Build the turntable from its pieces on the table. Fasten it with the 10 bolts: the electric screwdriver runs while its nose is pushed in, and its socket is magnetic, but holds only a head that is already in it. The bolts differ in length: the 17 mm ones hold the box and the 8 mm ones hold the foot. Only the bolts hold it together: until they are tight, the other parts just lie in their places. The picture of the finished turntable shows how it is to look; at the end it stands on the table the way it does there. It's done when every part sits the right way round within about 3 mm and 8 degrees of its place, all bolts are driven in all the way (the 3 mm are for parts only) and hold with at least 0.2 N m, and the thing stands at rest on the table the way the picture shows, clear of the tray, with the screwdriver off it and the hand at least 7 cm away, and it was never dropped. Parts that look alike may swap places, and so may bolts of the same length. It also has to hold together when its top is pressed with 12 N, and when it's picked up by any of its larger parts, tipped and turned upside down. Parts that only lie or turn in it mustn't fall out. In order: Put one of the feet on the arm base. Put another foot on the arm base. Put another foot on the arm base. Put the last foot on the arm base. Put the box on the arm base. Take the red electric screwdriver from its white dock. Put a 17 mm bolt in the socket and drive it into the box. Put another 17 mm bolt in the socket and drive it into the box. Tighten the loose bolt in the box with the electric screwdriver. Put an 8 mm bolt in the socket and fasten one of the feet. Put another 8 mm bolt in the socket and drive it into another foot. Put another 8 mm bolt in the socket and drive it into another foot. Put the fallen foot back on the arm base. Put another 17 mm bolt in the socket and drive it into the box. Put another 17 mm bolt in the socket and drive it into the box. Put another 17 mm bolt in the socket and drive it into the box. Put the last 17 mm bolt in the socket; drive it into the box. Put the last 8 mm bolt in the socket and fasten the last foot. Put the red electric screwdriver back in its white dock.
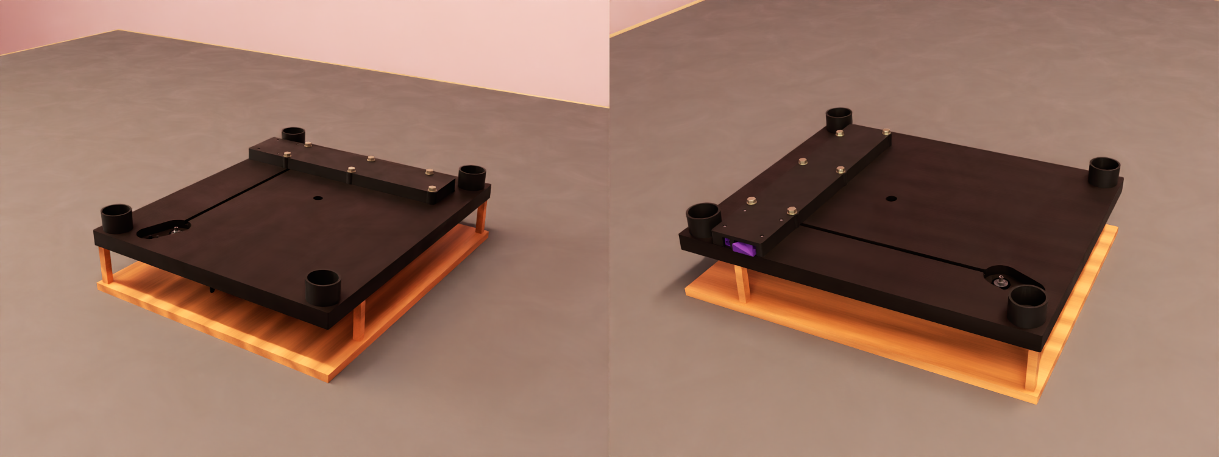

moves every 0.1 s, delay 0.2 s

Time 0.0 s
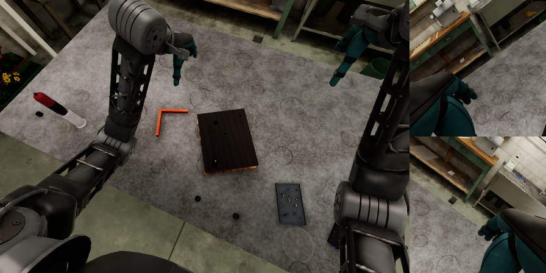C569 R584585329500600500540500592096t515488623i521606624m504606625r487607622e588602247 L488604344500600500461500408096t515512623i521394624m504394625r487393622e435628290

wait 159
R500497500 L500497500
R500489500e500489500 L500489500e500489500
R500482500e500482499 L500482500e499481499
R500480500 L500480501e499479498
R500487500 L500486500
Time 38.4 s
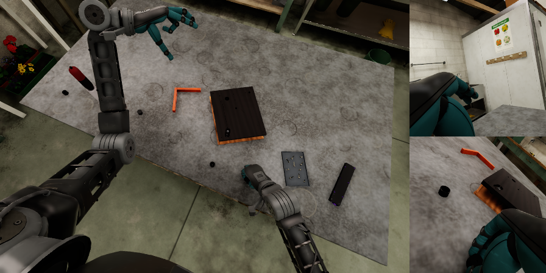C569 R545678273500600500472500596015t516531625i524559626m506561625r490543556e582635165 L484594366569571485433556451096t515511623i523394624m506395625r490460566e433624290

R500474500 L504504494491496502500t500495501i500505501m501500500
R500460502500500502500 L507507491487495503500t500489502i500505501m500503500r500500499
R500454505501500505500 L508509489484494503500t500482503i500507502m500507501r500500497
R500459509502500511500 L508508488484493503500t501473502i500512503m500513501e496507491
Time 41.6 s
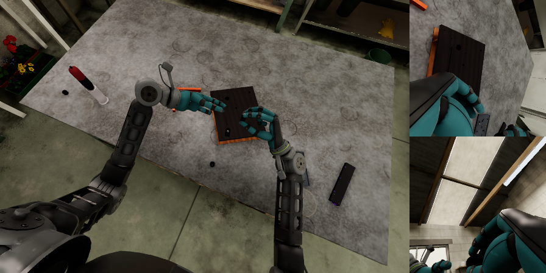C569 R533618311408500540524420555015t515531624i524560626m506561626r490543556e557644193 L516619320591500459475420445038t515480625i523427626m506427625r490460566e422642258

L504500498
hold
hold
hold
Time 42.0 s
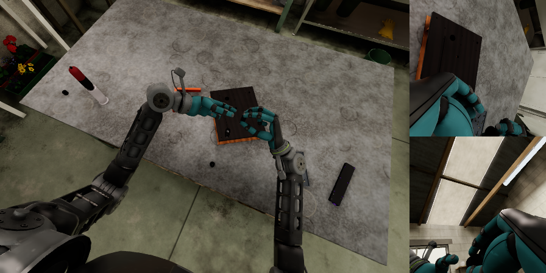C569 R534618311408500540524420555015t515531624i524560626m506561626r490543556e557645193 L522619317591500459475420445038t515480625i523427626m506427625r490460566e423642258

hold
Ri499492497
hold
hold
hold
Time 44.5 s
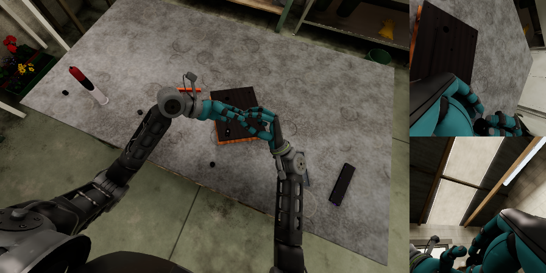C569 R534618311408500540524420555014t516531625i525559625m506561626r490543556e557645193 L530619313591500460476420445038t515480625i523427626m506427625r490460566e423641260

hold
Lt500494500i500506500m500504500
Lt500493500
Li500507499m500505500
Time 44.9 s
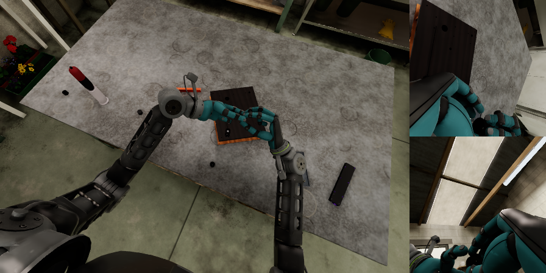C569 R534618311408500540524420555014t516531625i525559625m506561626r490543556e557645193 L531619313592499460475420445038t515479625i523427626m506427625r490460566e424641260

Lt501500499i500507499m500505500
Lt501501500i500506500m500505500
Li500504500m500505500
Li500505500m500505500
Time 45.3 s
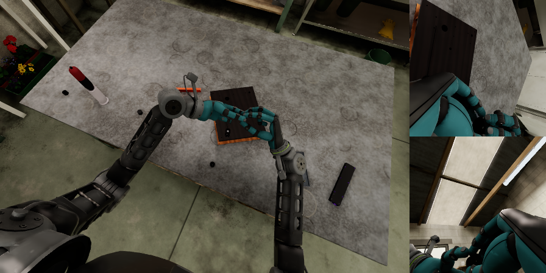C569 R534618311408500540524420555014t516531625i525559625m506561626r490543556e557644193 L531619313591499460475420445026t515476624i524437625m506433625r490460566e424641260

Li500505500m500505500
Li500501500m500505500
Li500499499m500505500
Lm500505500
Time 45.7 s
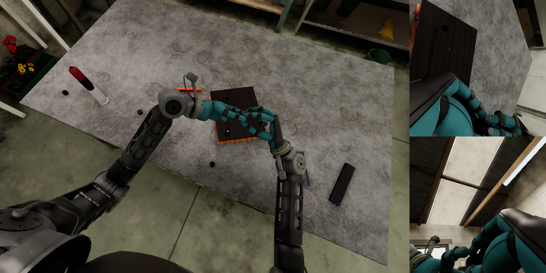C569 R534618311408500540524420555014t516531625i525560625m507561626r490543556e557644193 L530619313592499460475420445022t515477625i524441626m506439625r490460566e424641260

Lt500493499i500504499m500501499
Lt501487497i499506499m500503498r500500498
Lt501483496i499508498m500505497r500500497
Li498508498m500507497r500500497
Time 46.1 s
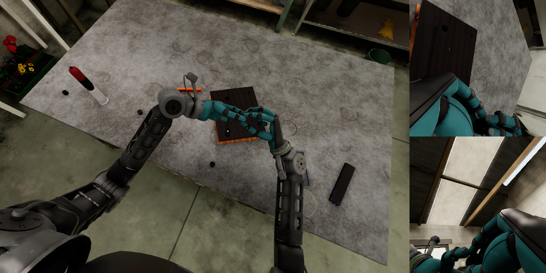C569 R534618311408500540524420555014t517531625i525560626m507561626r490543556e557644193 L530619313592499460475420445019t515475625i524441625m506441626r490460566e424641260

Li498509498m499508497r500500497
Rt500515495 Lt502487497i498509497m499508496r500500497
Lr500500497
Lm500507497r500500497
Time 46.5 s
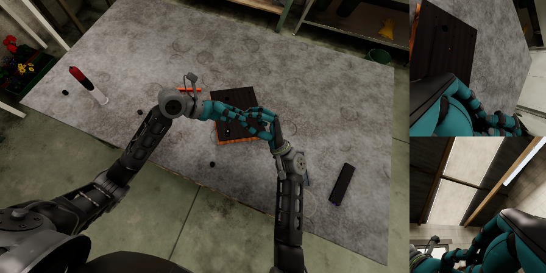C569 R534618311408500540524420555014t517531625i525560626m507561626r490543556e557644193 L530619313592499460475420445015t514472624i523442626m506442625r490460562e424641260

Lm500506497r500499497
Lr500499497
hold
Lr500499499
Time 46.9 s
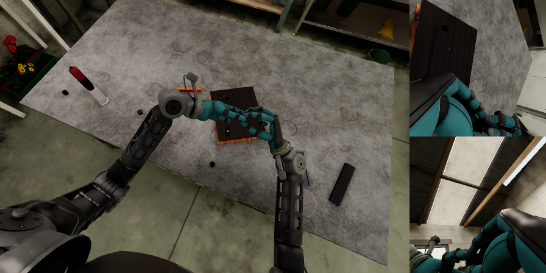C569 R534618311408500540524420555014t517531625i525560626m507561626r490543556e557645193 L531619313592499460475420445015t514472624i523442625m506442625r490459558e424641260

Lr500499499
Lr500499499
Lr500499499
hold
Rt500508498i499496499m500496499
Rt500499500i500499500m500499500
Rt500498500i500502500m500502500
Rt500496500i500504500m500504500
Rt499491499i500511499m500511499r500499502
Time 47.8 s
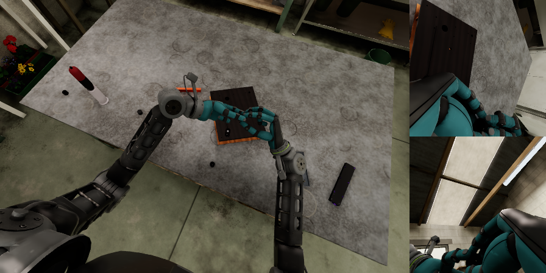C569 R534618311408500540524420555016t517530625i525560626m507561626r490543556e557645193 L531619313592499460475420445015t514472624i523442625m506442625r490457556e424641260

Rt498488499i499513499m500513499r500499505
Rt499493500i499509500m500508500r500499505
Rt499498500i499503500m500502500r500499506
R506500497r500499505e509499497 Li499509497
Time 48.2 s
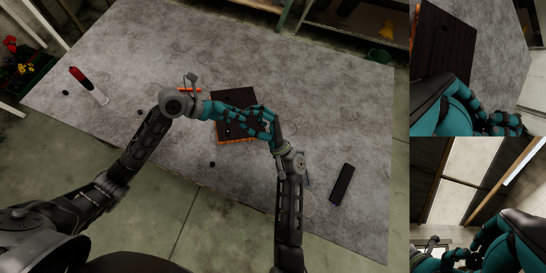C569 R534618311408500540524420555035t516522624i525571625m507572625r490542558e557645193 L531619313592499460475420445015t515472624i524443625m506443625r490457556e424641260

R518501492t500501500i500499500r500499504e521497492
R528501488t500501500
R531500487
R522500490
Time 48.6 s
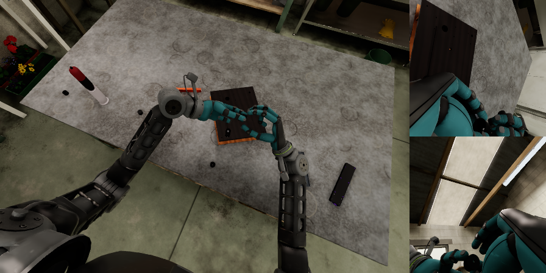C569 R537619310408500540524420555040t515520624i524574625m507574625r490541565e561644191 L530619313592500460475420445015t515472624i524443625m506443625r490457556e424641260

R510500495
hold
hold
hold
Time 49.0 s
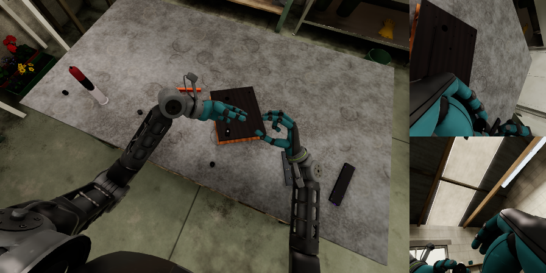C569 R546619305408500540524420555039t515520624i524573625m507574625r490540566e565643188 L531619313592499460475420445015t515473624i525443625m506443625r490457556e424641260

Lm500505498
hold
hold
hold
Li497509497
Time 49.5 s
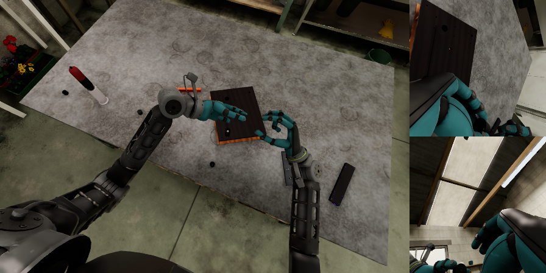C569 R546619305408500540524420555039t515520624i524573625m507574625r490540566e565643188 L531619313592499460475420445015t515473624i525443625m506443625r490457556e424641260

hold
hold
hold
hold
hold
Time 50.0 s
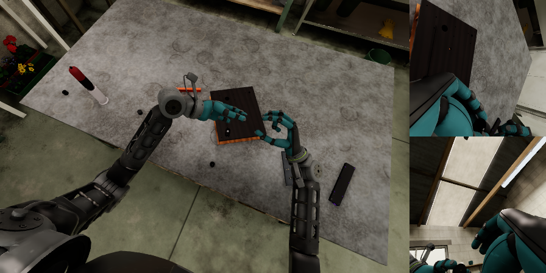C569 R546619305408500540524420555039t515520624i524573625m507574625r490540566e565643188 L531619313592499460475420445015t515473624i523443626m506443625r490457556e424641260

hold
hold
hold
hold
hold
hold
hold
hold
Li498510496
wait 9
R502500499 L500500501501501501500
R512500496 L498502505503502503500
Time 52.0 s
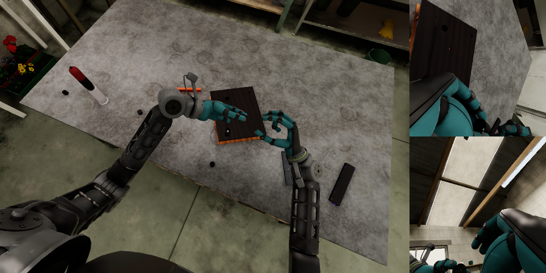C569 R546619305408500540524420555039t515520624i524573625m507574625r490540566e565643188 L531619313592499460475420445015t515473624i523443625m506443625r490457556e424641260

R523500491e513497494 L497504511506503505500
R536498487499500499500 L495507517509505508500
R543495487497501496500 L494510521512507510500
R545487496493502492500 L494510523513508511500
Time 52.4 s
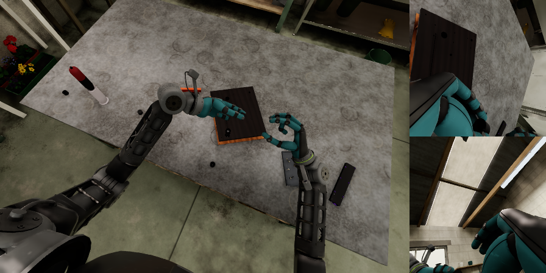C569 R553619303408501540524420556039t515520624i524573625m507574625r490540566e568643187 L530620316590507457477423441015t515473624i523443625m506443625r490457556e423640263

R542480505490503489500e545479496 L495511522513508511500
R541477509489504486500 L496510521513507511500
R540477508489504485500 L495510520512507511500m499504498
R539477509490505485500 L493510520512507511500
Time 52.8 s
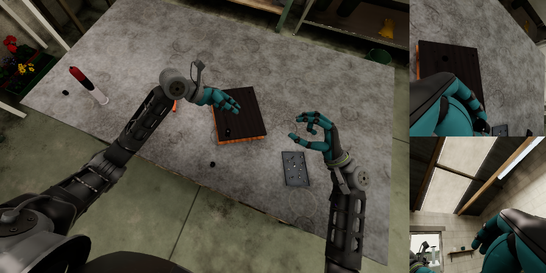C569 R572613302411517542516425564039t515520624i524573625m507574625r490540566e583637183 L527626325581530450481432429015t515473624i523443625m506443625r490457556e422635274

R537477510491505484500 L492510521513507510500
R536478511491505484500 L493511521513507511500m500504499
R535479511491504483500e534461507 L493511520513507511500
R534478511492504483500 L494510520513507511500
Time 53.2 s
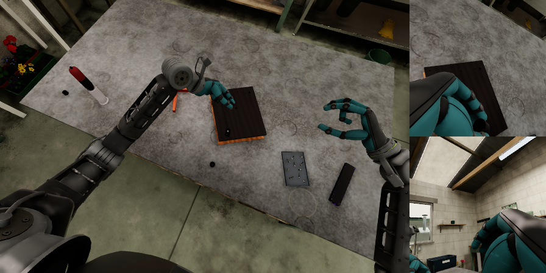C569 R589605306421543543504433574039t515520624i524573625m507574625r490540566e601623184 L524631334570551450483444419015t515473624i523443625m505443625r490457556e421629282

R533478511494504483500 L494510520512507511500
R528482509495504486500 L495509521512507511500
R521487506497503490500 L495509521513508510500
R512494502498502495500 L496510521513508510500
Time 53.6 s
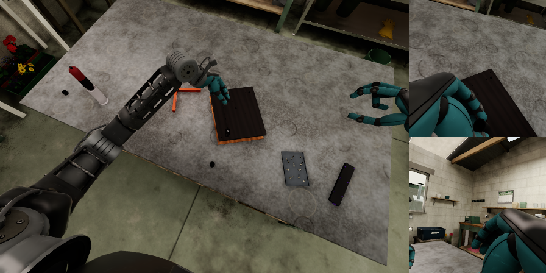C569 R604596310437566541493442581039t515520624i524573625m507574625r490540566e614608189 L520636343555570454482457412015t515473624i523443625m506443625r490457556e422624289

L495511520513507511500t502487497
R500500500500500499500 L495511520513507511500
L495511520513507511500
L495511519513507511500
